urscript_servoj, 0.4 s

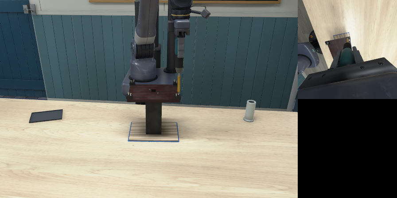R joints -23 33 51 1 96 -77, 532 201 371, 1 1 -100, 98 17 1, 34. Torso joints 466. Base. Camera 1507 201 649, -90 -10 -43, -11 99 -1
servoj([-0.3933, 0.5683, 0.8819, 0.0217, 1.6769, -1.3509])
rq_move(175)
set_torso([0.466])
set_base([0.000, 0.000, 0.0000])

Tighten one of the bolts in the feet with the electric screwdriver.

servoj([-0.3927, 0.5670, 0.8883, 0.0226, 1.6684, -1.3513])
rq_move(255)
